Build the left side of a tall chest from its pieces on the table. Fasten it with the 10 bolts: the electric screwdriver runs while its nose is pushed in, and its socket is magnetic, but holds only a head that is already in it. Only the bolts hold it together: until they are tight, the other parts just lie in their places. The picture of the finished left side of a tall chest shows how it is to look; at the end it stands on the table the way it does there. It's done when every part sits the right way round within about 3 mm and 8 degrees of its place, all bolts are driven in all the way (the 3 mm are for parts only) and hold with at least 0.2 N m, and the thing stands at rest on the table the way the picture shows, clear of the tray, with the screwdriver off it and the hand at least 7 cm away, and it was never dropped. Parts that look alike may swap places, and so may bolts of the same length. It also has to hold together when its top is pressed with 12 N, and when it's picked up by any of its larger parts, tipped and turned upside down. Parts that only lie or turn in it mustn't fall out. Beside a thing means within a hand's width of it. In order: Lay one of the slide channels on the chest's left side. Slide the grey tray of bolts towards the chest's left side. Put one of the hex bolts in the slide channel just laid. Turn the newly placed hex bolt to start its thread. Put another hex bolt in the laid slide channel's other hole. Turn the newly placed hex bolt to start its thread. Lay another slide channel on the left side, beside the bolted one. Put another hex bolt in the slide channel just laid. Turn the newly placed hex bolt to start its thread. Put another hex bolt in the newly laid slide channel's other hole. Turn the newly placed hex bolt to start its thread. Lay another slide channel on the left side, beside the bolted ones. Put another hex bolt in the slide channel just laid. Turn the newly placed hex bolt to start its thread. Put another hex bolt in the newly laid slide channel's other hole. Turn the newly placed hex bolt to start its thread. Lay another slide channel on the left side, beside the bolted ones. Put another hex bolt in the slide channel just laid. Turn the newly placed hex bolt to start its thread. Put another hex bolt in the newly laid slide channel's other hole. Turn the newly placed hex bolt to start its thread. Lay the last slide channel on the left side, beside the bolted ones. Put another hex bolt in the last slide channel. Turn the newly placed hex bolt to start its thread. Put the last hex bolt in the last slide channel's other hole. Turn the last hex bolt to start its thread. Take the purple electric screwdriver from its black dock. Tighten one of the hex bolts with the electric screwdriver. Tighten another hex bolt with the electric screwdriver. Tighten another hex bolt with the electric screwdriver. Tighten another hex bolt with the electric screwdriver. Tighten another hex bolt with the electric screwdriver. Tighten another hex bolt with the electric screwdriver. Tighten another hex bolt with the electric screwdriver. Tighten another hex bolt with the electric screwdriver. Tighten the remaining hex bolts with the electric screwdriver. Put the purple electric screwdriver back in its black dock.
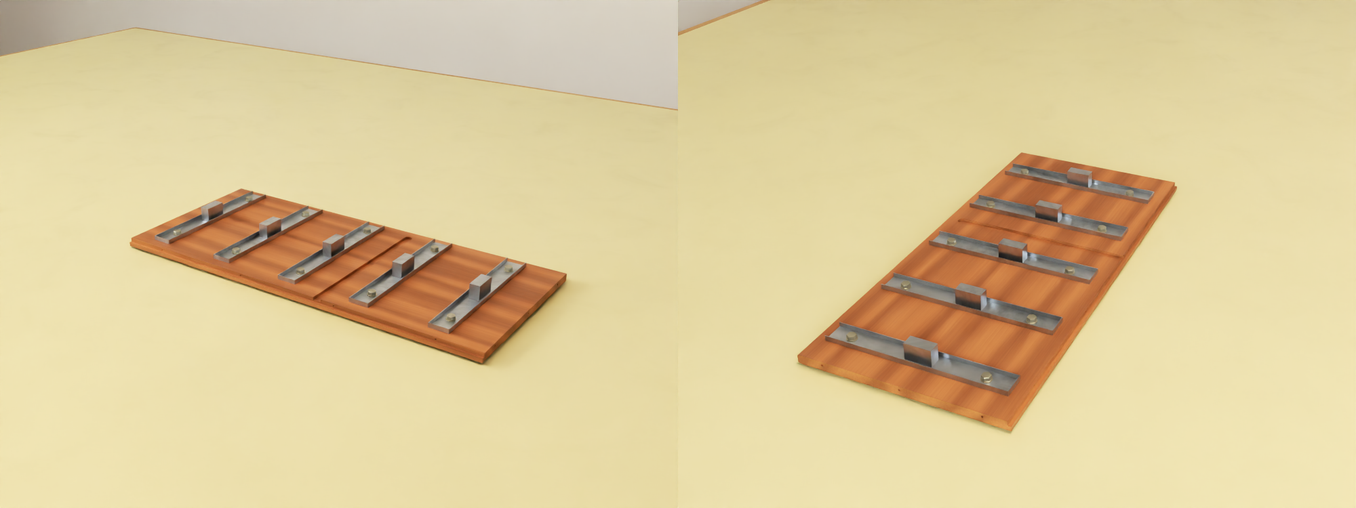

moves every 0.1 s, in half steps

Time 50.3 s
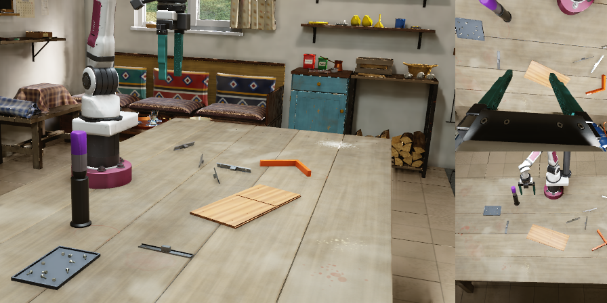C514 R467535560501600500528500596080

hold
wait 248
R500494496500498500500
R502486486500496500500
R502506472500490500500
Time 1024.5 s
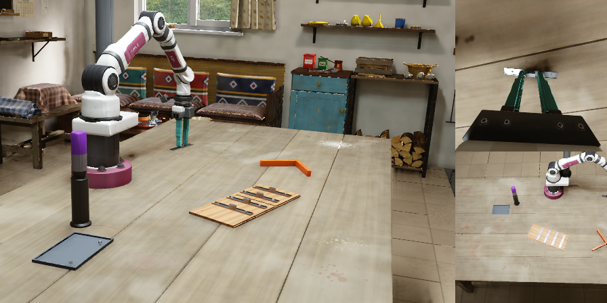C514 R462617729500600501555499584026

R499502498
R500504500
R500506500
R500504500
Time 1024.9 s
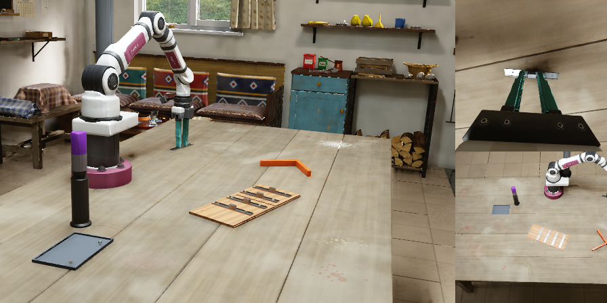C514 R461618729500600501555500583026

R500504500
R500500500
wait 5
R501500502
R501498502
R500498500502500499473
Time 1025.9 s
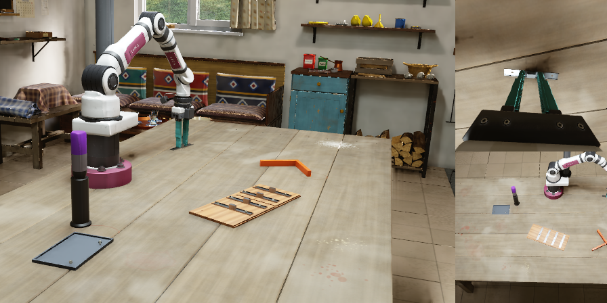C514 R462618729500600501555500583026

R500498500
R500500500500500500500
R500500500
hold
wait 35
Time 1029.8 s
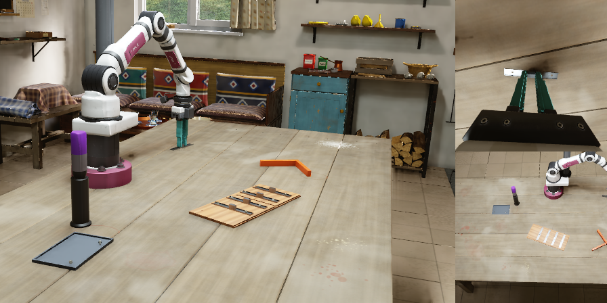C514 R462617729500600501555499583017

R503488496
R506466490
R515456472500496500500
R528462445498490501500
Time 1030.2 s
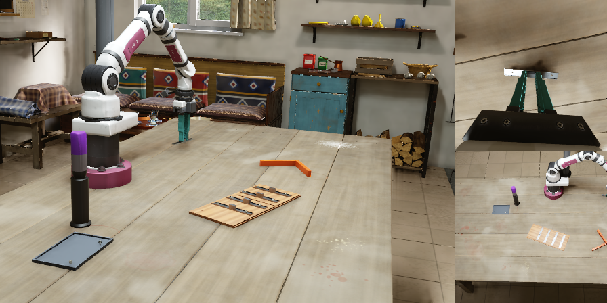C514 R464610725500600502553498585017

R540472424498486501500
R544478415497484499500
R547484411497482499500
R548486409497480499500
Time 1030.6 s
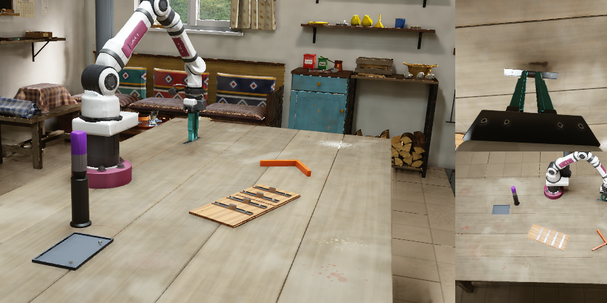C514 R474606706500600503542498591017

R545486408497478499500
R546488405496476497500
R546490405495474498500
R547492407496474500500
